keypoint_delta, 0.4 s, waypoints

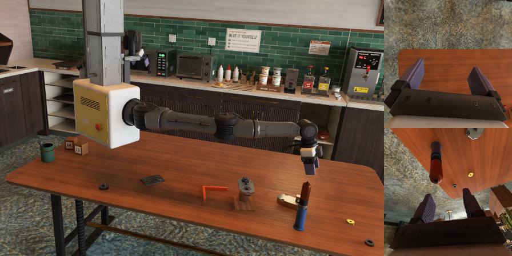R 541 581 1242, 28 96 -9, 50 -6 86, 60. L -328 324 2200, 25 82 52, 90 0 -43, 94. Base. Camera 867, 2 33 94, 100 -6 0

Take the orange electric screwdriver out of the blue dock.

R496527487484498491486508490 L500500500 B500500500
